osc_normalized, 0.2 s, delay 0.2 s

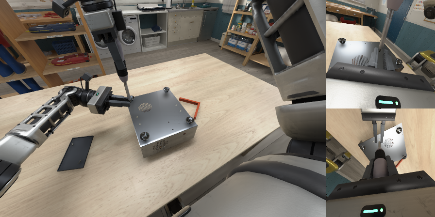R 471 -83 353, -3 -13 -99, 97 -26 1, 31. L 474 -71 198, -48 -87 -11, -88 48 1, 15. Base. Head -27 45. Camera 112 -37 500, 63 -33 -71, -46 -89 0

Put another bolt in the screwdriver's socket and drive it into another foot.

[0.000, -0.050, 0.086, 0.000, 0.000, 0.000, 0.99, 0.032, 0.148, 0.001, 0.134, 0.043, 0.000, 0.78, 0.000, 0.000, 0.000, 0.000, 0.000]
